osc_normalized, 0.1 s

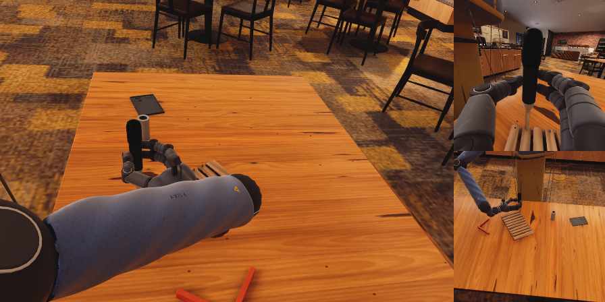R 484 -282 175, -27 96 1, 96 27 1, 23, tips 0 -22 176, 15 23 178, -15 23 178. Base. Camera 274 -962 708, 46 67 -58, 86 -50 10

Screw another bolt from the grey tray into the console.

[0.000, 0.000, 0.000, 0.000, 0.000, 0.000, 0.90, 0.000, 0.000, 0.000, 0.000, 0.000, 0.000, 0.000, 0.000, 0.000, 0.000, 0.000, 0.000]
